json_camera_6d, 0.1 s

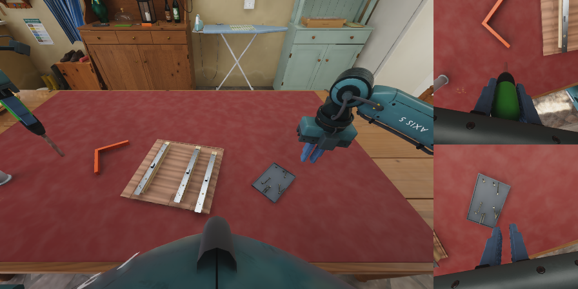R 260 36 473, 0 70 71, 98 14 -13, 14. L -474 -69 415, 0 71 71, 82 41 -41, 31. Base. Head 0 45. Camera 531, 0 -71 -71
{"right": {"position": [0.260, 0.036, 0.473], "rotation": [0.192, -0.699, 0.689, 0.981, 0.139, -0.133], "gripper": 0.014}, "left": {"position": [-0.474, -0.069, 0.415], "rotation": [0.577, -0.577, 0.579, 0.817, 0.410, -0.406], "gripper": 0.031}, "base": [0.000, 0.000, 0.000], "head": [0.000, 0.784]}

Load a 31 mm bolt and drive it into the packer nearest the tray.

{"right": {"position": [0.260, 0.036, 0.473], "rotation": [0.192, -0.699, 0.688, 0.981, 0.138, -0.133], "gripper": 0.014}, "left": {"position": [-0.474, -0.070, 0.414], "rotation": [0.577, -0.577, 0.578, 0.817, 0.410, -0.406], "gripper": 0.000}, "base": [0.000, -0.018, 0.000], "head": [0.003, 0.784]}
